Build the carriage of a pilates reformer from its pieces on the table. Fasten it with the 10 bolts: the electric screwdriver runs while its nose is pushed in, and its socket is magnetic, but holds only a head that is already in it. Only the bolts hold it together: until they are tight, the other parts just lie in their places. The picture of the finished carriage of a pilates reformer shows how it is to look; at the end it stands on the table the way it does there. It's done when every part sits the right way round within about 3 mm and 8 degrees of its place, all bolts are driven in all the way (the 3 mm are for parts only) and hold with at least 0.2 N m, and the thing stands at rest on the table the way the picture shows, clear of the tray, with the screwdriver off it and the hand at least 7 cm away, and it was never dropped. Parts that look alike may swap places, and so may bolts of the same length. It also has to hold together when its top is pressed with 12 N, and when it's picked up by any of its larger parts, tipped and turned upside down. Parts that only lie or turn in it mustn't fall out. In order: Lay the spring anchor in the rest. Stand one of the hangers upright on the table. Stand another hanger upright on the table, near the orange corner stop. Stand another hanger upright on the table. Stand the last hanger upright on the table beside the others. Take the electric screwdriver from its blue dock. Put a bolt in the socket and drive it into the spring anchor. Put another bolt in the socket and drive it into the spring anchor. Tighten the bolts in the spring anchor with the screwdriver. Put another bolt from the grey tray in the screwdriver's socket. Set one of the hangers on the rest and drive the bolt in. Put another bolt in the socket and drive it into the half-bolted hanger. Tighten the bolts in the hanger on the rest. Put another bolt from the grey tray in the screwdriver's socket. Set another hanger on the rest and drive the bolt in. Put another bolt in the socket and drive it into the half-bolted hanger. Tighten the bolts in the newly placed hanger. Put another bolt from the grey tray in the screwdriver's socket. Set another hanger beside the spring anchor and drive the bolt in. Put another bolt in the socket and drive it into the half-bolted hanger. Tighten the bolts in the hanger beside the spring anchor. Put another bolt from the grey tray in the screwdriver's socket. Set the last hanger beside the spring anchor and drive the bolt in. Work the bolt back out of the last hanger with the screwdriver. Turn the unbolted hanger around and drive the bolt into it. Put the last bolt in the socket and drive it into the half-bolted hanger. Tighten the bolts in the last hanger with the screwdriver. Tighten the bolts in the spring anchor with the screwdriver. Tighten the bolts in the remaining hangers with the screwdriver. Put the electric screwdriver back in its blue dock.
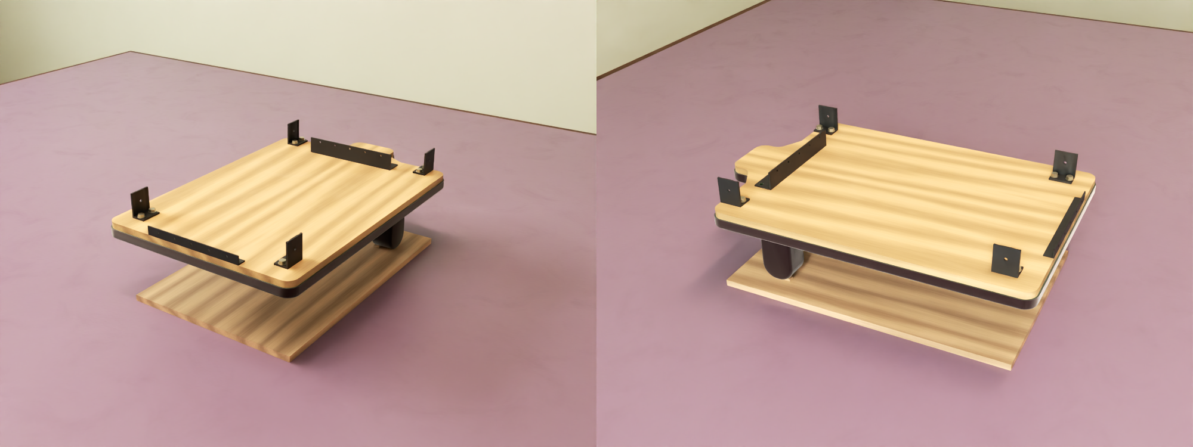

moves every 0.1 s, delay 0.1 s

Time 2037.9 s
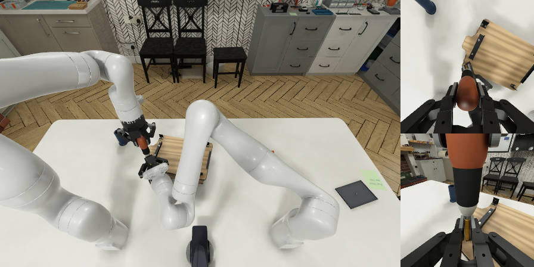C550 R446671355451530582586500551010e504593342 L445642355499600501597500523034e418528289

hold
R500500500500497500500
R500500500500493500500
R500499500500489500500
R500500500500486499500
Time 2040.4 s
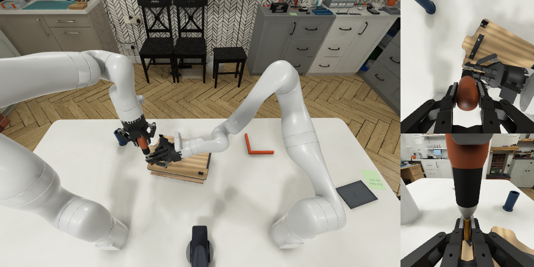C550 R447671356405530488487500599010e569586379 L445642355499600501597500523034e418528289

R500499501501494500500
R500499502501495500500
R500499502500496501500
R500499502500496501500
R500499502500497501500
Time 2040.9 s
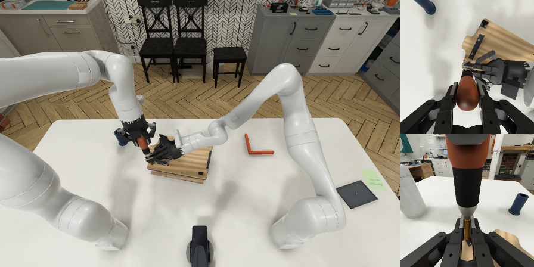C550 R447671356407530478477500597010e574591382 L445642355500600501597500523034e418528289

R500499502500497500500
R499499502500496500500
R500499502500495500500
R500498501500494501500
R500498502501493500500e493498498
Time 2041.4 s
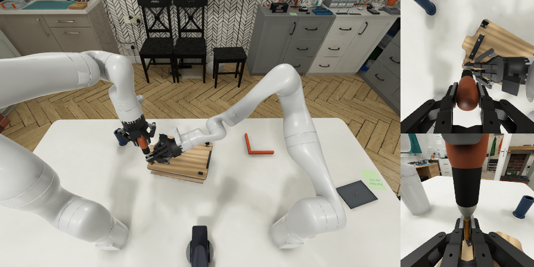C550 R446671356409530471469500595010e574591382 L445642355499600501597500523034e418528289

R499498502501490500500
R499498502500488500500
R499499502500486500500
R499498501500485501500
R499499501500484500500
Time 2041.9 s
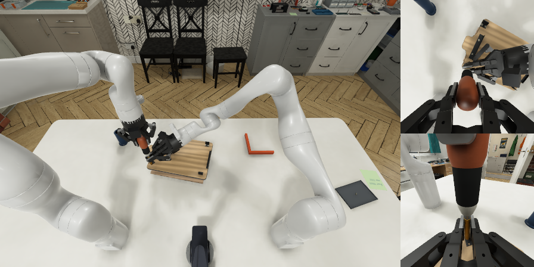C550 R446671356418530452449500586010e566590380 L445642355499600502597500523034e418528289

R499499501500483500500
R499499501500485500500
R499499501500489501500
R499499501500494501500
hold
